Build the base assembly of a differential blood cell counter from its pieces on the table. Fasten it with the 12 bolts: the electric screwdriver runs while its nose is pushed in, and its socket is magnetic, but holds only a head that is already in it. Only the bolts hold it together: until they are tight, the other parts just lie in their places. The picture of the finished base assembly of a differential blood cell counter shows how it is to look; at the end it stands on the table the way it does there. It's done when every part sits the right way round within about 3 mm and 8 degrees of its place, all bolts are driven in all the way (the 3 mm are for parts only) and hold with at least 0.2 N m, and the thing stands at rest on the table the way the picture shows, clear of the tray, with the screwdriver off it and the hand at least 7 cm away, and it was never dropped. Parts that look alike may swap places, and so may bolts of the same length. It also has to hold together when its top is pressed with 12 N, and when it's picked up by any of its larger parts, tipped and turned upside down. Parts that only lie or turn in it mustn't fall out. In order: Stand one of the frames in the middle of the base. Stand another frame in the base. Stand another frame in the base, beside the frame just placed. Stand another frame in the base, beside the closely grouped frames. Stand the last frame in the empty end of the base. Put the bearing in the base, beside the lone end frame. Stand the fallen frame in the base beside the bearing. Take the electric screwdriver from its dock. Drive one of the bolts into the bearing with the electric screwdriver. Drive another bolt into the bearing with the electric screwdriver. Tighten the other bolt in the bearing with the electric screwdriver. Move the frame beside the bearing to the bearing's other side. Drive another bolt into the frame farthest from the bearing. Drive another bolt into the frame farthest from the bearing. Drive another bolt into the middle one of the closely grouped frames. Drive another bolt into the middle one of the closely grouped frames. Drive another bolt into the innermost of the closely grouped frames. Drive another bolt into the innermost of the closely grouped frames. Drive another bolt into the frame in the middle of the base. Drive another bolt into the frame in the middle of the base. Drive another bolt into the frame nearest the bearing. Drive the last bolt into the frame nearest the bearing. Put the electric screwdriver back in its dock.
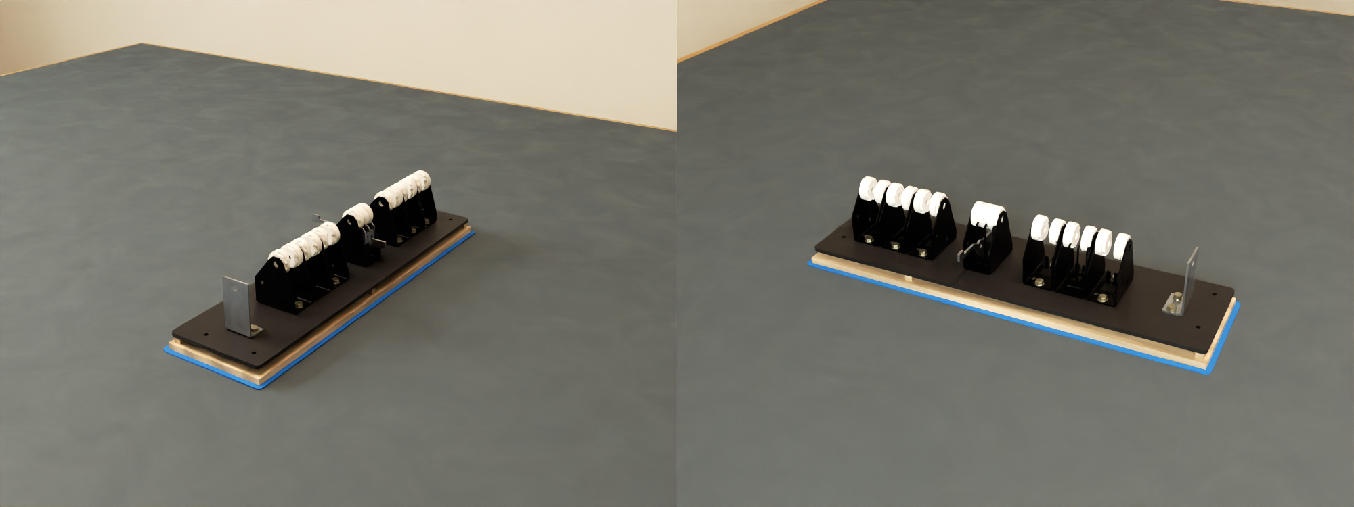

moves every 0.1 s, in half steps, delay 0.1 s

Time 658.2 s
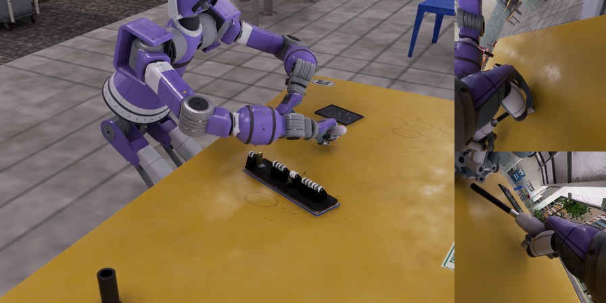C528 R579719666553584511550459576000t535564602i520538567m505537567r491534561e472673629 L544723694518595476579500561000t518460606i519447607m507455563r490457555e553680790

L500504500
L500504500
L500504500
Rr499509493 L500504500
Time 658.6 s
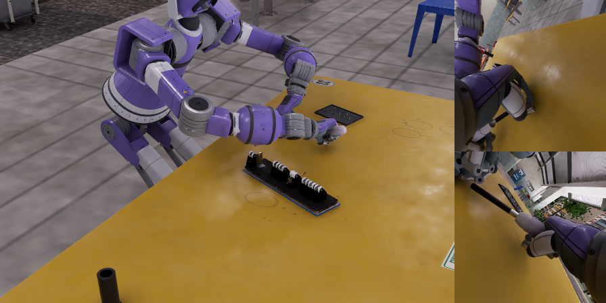C528 R579719666553584511550459576000t535564602i520538567m505537567r491534561e472673629 L544724694518595476579500561000t518460606i519447607m507455563r490457555e553680790

L500500500
hold
hold
hold
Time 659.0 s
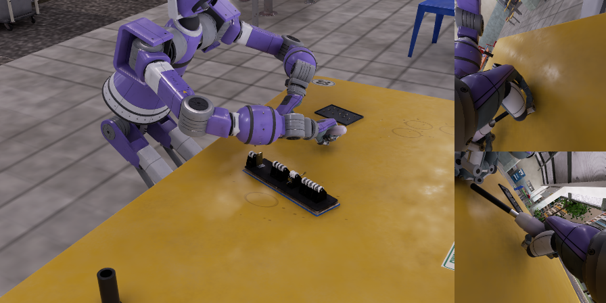C528 R579719666553584511550459576000t535564602i520538567m505537567r490534561e472673629 L544724694518595476579500561000t518460606i519447607m507455563r490457555e553680790

hold
Rr499509492
Lt500496498
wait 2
Ri502509490
hold
L500502500499500498500
Ri501509490m500509491 L500504500
hold
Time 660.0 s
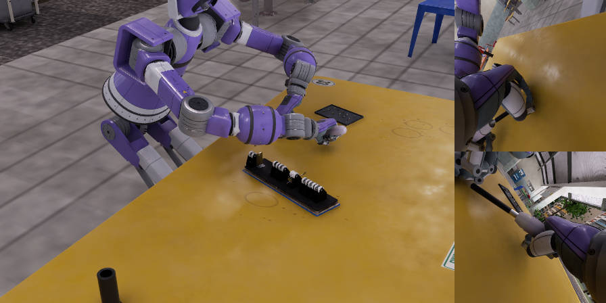C528 R579719666553584511550459576000t535564602i520538567m506537567r490534561e472673629 L544724693519595476579500561000t518460606i519447607m507455563r490457555e552680790

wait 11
Ri500509490
hold
hold
hold
Ri501509490
hold
hold
hold
hold
Rm499509492
hold
hold
hold
Rm500509492
hold
hold
Ri502509490
hold
Rm500509492
hold
hold
Ri501509490
R498500501
R495500504 Li501503499
